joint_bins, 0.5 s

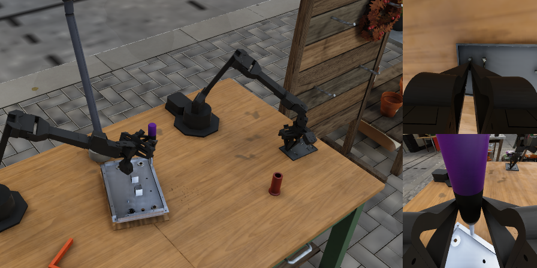R joints 61 22 92 85 39 78, 233 99 948, -22 91 -37, 97 23 0, 31. L joints -31 28 91 8 67 -43, 446 671 776, -2 -16 -99, 16 98 -16, 2. Camera 1455 -764 2194, -58 52 -63, 63 77 7

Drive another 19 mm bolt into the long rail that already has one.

128 130 129 132 128 123 81 130 113 137 136 134 137 0
